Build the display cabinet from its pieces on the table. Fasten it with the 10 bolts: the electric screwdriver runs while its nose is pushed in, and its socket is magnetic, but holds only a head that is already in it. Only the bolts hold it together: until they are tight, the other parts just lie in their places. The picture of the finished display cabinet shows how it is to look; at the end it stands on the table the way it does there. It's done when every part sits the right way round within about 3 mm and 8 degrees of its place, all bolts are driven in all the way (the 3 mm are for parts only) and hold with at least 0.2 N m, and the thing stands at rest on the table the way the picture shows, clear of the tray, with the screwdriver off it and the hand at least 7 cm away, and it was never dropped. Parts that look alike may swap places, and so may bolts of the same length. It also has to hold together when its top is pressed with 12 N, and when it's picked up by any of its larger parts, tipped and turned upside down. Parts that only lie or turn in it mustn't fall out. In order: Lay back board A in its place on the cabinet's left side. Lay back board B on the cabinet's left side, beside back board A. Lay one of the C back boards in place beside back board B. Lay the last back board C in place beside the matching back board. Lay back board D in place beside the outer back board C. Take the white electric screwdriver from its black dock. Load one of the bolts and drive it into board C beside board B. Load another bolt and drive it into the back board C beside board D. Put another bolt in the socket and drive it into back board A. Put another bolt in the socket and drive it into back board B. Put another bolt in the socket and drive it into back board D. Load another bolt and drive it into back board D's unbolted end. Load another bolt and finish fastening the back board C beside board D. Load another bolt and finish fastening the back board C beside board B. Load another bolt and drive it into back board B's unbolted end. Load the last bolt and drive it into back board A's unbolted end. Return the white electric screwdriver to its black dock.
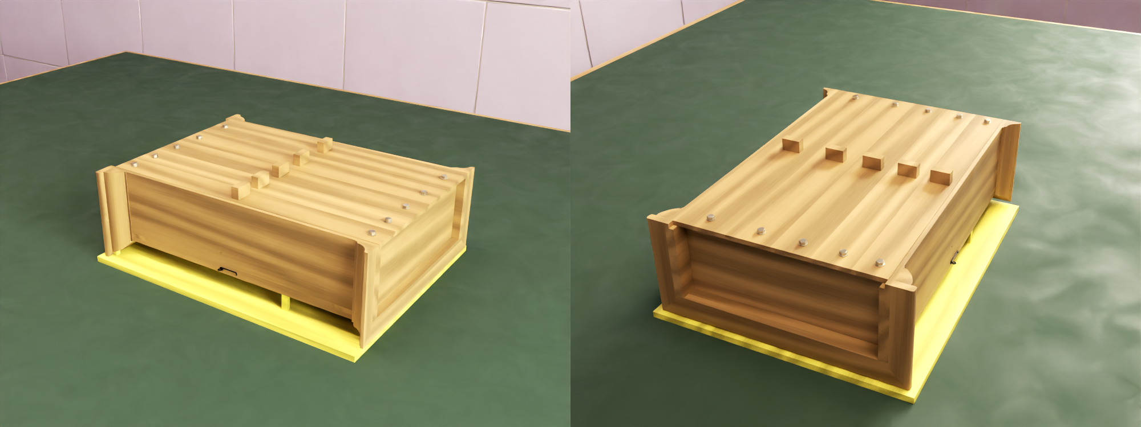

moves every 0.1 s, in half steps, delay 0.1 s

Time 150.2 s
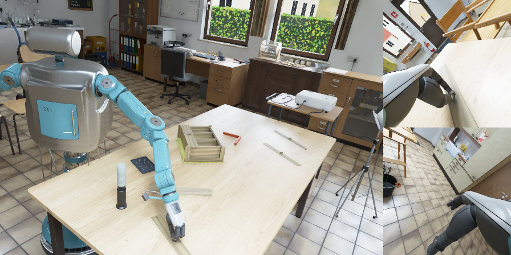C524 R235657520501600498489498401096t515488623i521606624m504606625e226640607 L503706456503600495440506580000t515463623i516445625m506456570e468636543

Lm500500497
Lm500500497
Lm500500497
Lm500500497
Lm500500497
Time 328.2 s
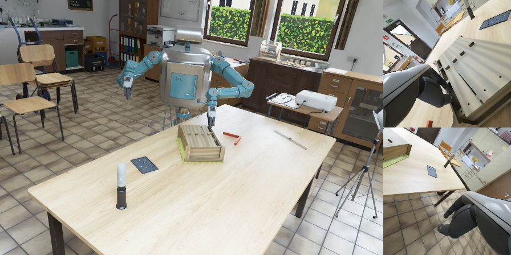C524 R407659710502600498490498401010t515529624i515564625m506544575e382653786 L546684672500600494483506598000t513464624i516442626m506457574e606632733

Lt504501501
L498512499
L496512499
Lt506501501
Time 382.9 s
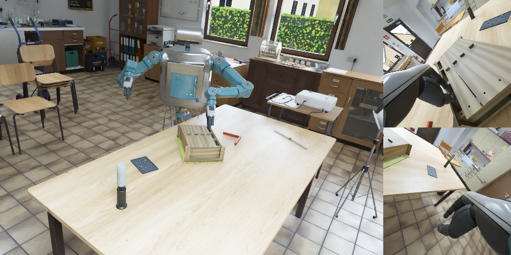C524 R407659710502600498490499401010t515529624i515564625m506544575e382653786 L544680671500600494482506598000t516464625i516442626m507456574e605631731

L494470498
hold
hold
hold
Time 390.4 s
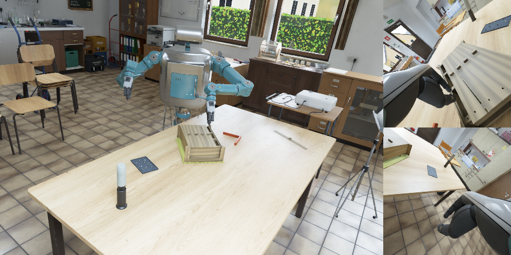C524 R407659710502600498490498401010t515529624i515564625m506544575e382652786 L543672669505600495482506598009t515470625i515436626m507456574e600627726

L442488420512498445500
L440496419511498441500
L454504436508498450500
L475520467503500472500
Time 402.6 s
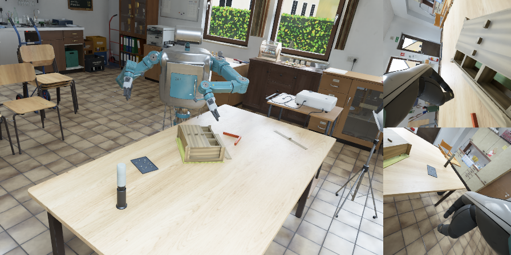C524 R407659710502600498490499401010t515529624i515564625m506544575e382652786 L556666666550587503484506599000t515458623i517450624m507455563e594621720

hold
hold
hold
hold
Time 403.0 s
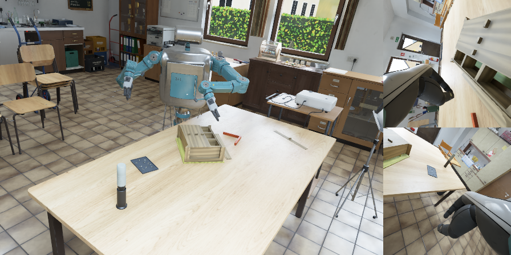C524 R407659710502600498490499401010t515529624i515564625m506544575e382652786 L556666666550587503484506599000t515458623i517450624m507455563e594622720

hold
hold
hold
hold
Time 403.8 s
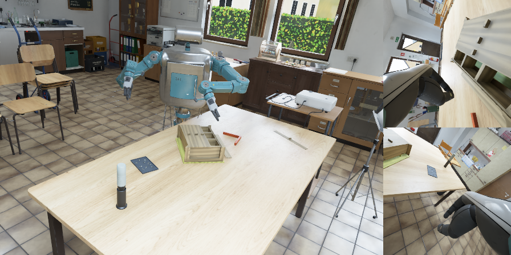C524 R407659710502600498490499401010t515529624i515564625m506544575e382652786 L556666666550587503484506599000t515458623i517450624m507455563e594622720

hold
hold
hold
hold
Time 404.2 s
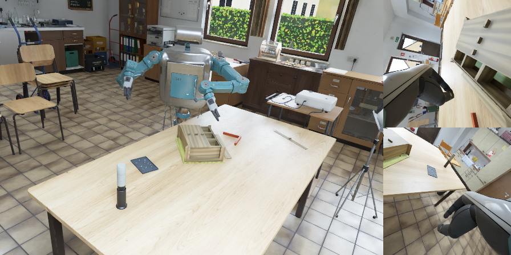C524 R407659710502600498490499401010t515529624i515564625m506544575e382652786 L556666666550587503484506599000t515458623i517450624m507455563e594622720

hold
hold
hold
hold
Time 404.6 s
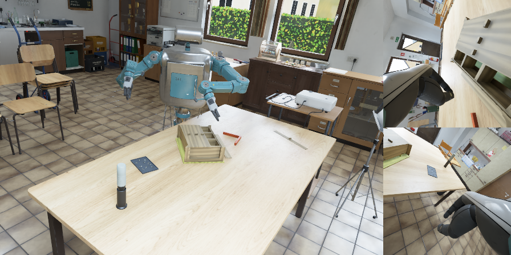C524 R407659710502600498490499401010t515529624i515564625m506544575e382652786 L556666666550587503484506599000t515458623i517450624m507455563e594622720

hold
hold
hold
hold
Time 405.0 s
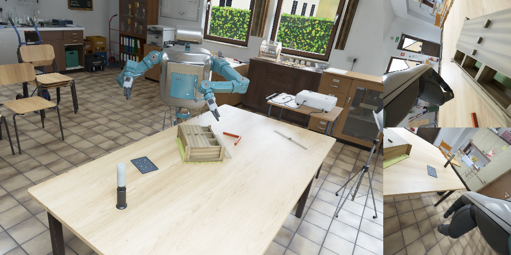C524 R407659710502600498490499401010t515529624i515564625m506544575e382652786 L556666666550587503484506599000t515458623i517450624m507455563e594622720

hold
hold
hold
hold
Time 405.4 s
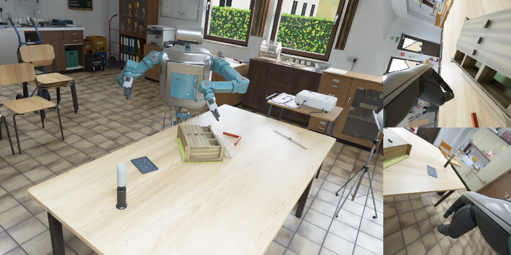C524 R407659710502600498490499401010t515529624i515564625m506544575e382652786 L556666666550587503484506599000t515458623i517450624m507455563e594622720

hold
hold
hold
hold
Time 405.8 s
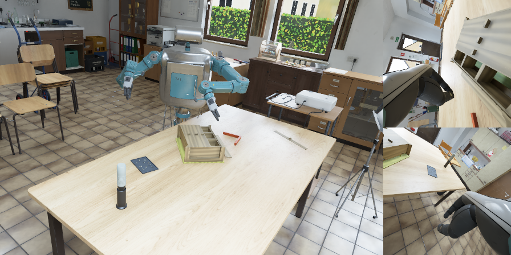C524 R407659710502600498490499401010t515529624i515564625m506544575e382652786 L556666666550587503484506599000t515458623i517450624m507455563e594622720

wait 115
R489510490500492500500
R470524475500478500500
R450532460500464500500
R435534449500454500500
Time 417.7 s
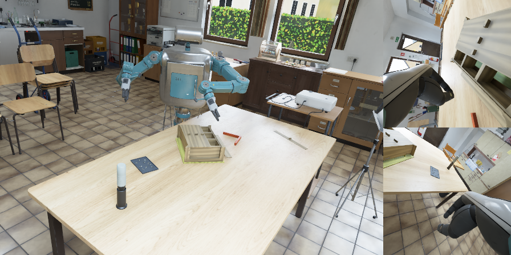C524 R401663705502600499505499400010t515529624i515564625m506544575e380651788 L556666666550587503484506599000t515458623i517450624m507455563e594622720

R428534445497450501500
R425532446497448501500
R435528453497454501500
R453520464497466501500
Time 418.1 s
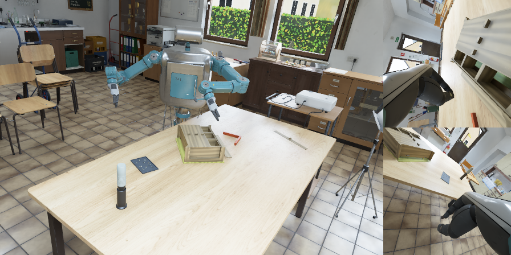C524 R385670694502600499541498409010t515529624i515564625m506544575e378646781 L556666666550587503484506599000t515458623i517450624m507455563e594622720

R476514477499480502500
R490504491
hold
R500500500
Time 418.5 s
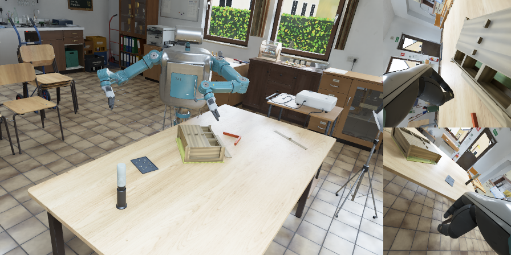C524 R382672691502600499549498413010t515529624i515564625m506544575e378645777 L556666666550587503484506599000t515458623i517450624m507455563e594622720

hold
hold
B500500501
B500500506
B500500514
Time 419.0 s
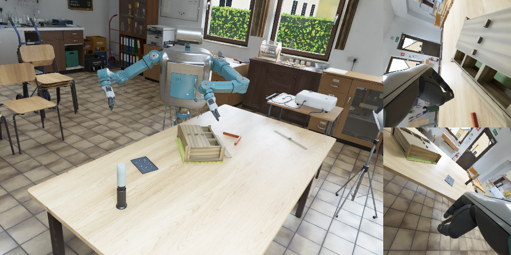C524 R383672690502600499549498413010t515529624i515564625m506544575e379645776 L557666667550587503484506598000t515458623i517450624m507455563e595622721

B500500522
B500500529
B500500536
B500500544
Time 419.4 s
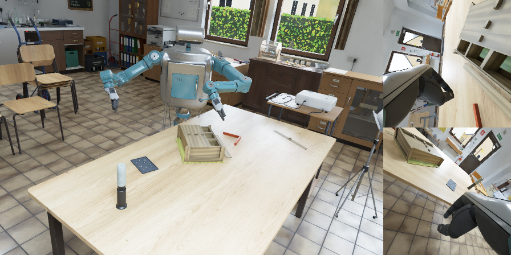C524 R393672680502600499556498417010t515529624i515564625m506544575e382645765 L569666672549587507475506597000t515458623i517450624m507455563e602622729

B500500550
B500500556
B500499561
B500499566
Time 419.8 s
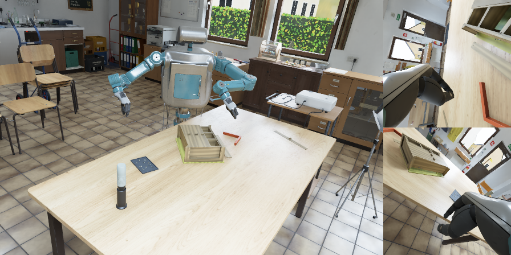C524 R417672664502600500570499428010t515529624i515564625m506544575e391645745 L592666686547587516459506591000t515458623i517450624m507455563e614622748

B500500571
B500500574
B500500576
B500500578
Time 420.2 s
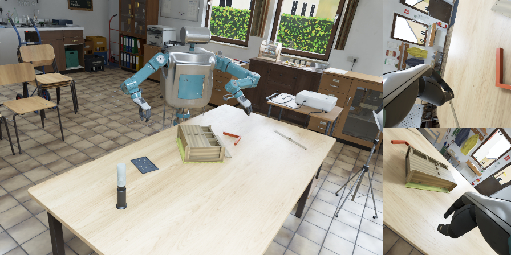C524 R452672648502600500584499446010t515529624i515564625m506544575e408645722 L617666710543587526439506579000t515458623i517450624m507455563e625622776

B500500580
B500500581
B500499580
B500499578
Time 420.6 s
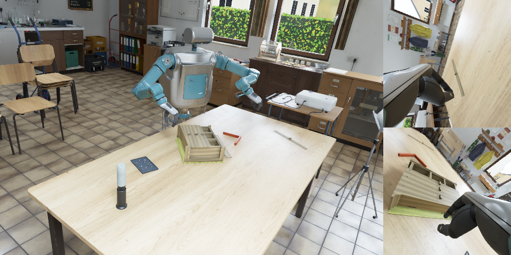C524 R494672641502600501595499469010t515529624i515564625m506544575e432645702 L638666742535587536421506561000t515458623i517450624m507455563e629622808

B500500576
B501500574
B501500570
B500500566
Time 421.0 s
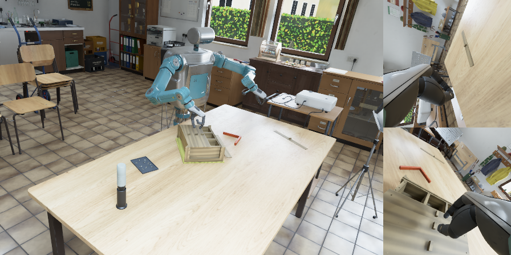C524 R532672644501600501600499492010t515529624i515564625m506544575e459645689 L650666776525587543409506542000t515458623i517450624m507455563e625622837

B500500561
B500500555
B500500549
B500499543
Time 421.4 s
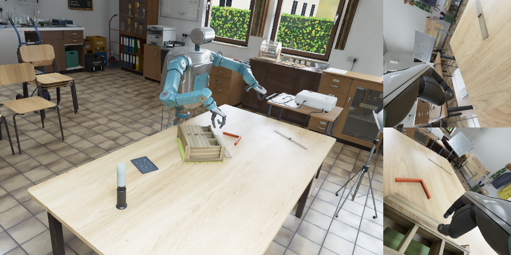C524 R561672652501600501600499509010t515529624i515564625m506544575e480645683 L653666802518587547403506525000t515458623i517450624m507455563e618622859

B500499536
B500500529
B500500521
B500500513
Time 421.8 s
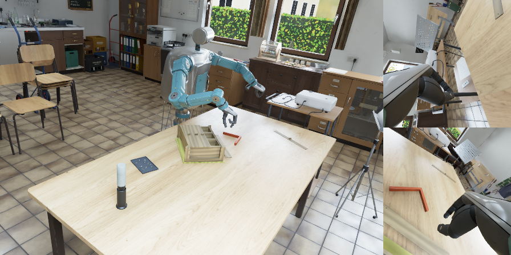C524 R575672659501600501598499519010t515529624i515564625m506544575e492645682 L652666817513587548401506516000t515458623i517450624m507455563e613622869

B500500506
hold
hold
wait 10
R498508499
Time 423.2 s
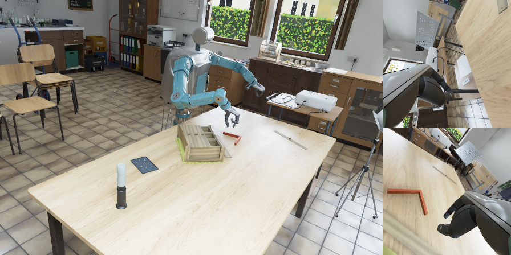C524 R576672659501600501598498520010t515529624i515564625m506544575e493645682 L652666818513587548401506515000t515458623i517450624m507455563e612622870

R496528499
R496550501
R496568501
R497576501
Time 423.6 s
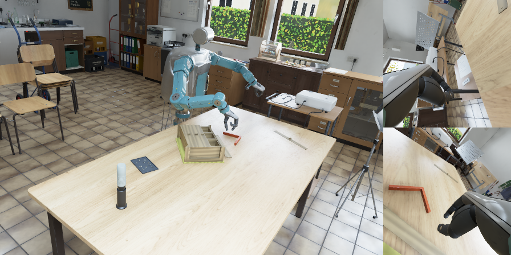C524 R575682659501600501598498520010t515529624i515564625m506544575e492648684 L652666818513587548401506515000t515458623i517450624m507455563e612622870

R499578502
R499570502
R499552502
R497534501
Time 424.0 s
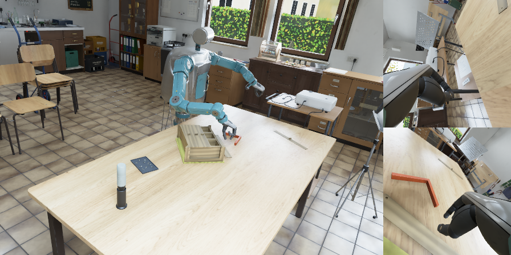C524 R575696660501600502598498520010t515529624i515564625m506544575e492653688 L652666818513587548401506515000t515458623i517450624m507455563e612622871

R500516500
hold
hold
hold
hold
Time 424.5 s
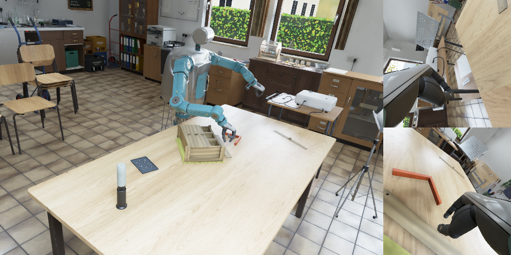C524 R575698660501600501598498520010t515529624i515564625m506544575e492653688 L652666818513587548401506515000t515458623i517450624m507455563e612622871

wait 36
R500506500
R500520500
R500530500
R502526501
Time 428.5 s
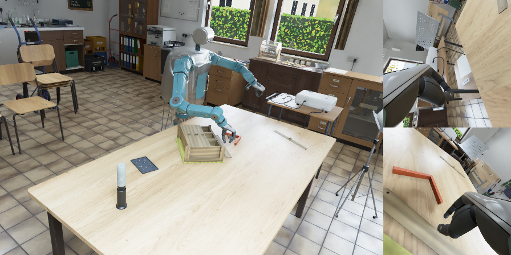C524 R575702660501600501598498520010t515529624i515564625m506544575e492654689 L652666818513587548401506515000t515458623i517450624m507455563e612622870

R502520501
R506514502
R510512501
R510510501
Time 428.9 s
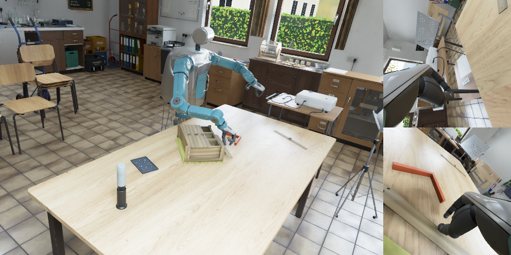C524 R577705660501600501598498520009t515530624i515564625m506544575e494655690 L652666818513587548401506515000t515458623i517450624m507455563e612622871

R508508501
R506506500
R506508502
R506512502
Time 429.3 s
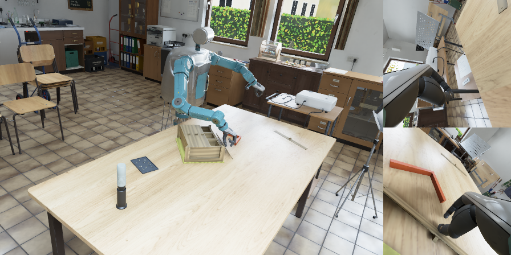C524 R578707660501600501598498520010t515529624i515564625m506544575e496656690 L652666818513587548401506515000t515458623i517450624m507455563e612622870

R506510502
R502506501
R502500501
R506494502
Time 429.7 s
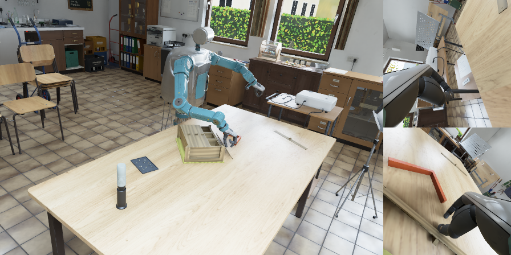C524 R579708660501600501598498520010t515529624i515564625m506544575e497656691 L652666818513587548401506515000t515458623i517450624m507455563e612622870

R506480502
R502462501
R490450492501500498500
R473448481502500492500
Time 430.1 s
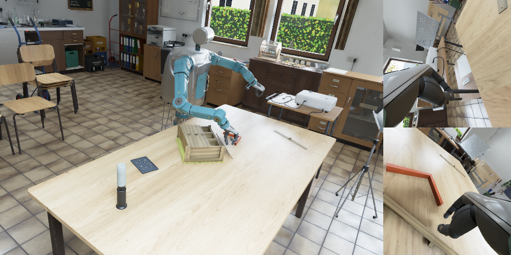C524 R579701660502600501598498520010t515529624i515564625m506544575e495654689 L652666818513587548401506515000t515458623i517450624m507455563e612622870

R459460470504500489500
R454480466504500487500
R463494471504500489500
hold
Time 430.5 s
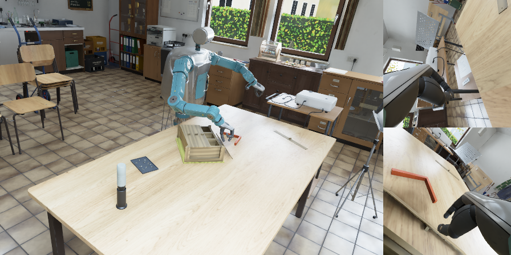C524 R571695654511599504597489519010t515529624i515564625m506544575e487652688 L652666818513587548401506515000t515458623i517450624m507455563e612622871

R497500497
R500500500
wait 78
R500502500
R498506499
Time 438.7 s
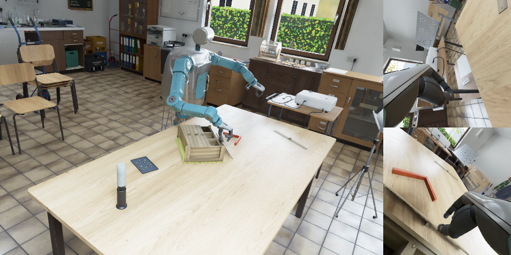C524 R570695653511599504597488519010t515529624i515564625m506544575e487652688 L652666818513587548401506515000t515458623i517450624m507455563e612622870

R496510501
R496512501
R496512501498500499500
R496510501
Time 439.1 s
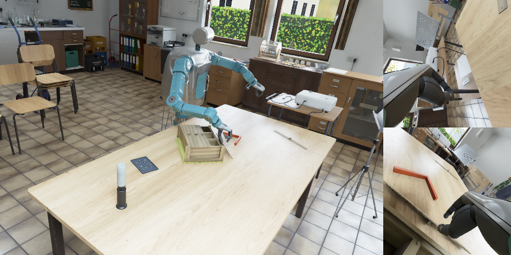C524 R569697653511599504597488519010t515529624i515564625m506544575e486653688 L652666818513587548401506515000t515458623i517450624m507455563e612622870

R498510499
R500510500
R499510502
R499512502
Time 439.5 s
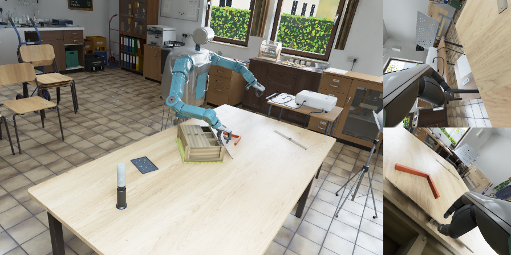C524 R569699653511599503597488520010t515529624i515564625m506544575e486654689 L652666818513587548401506515000t515458623i517450624m507455563e612622870

R500514500
R501514498
R501512498
R500510500
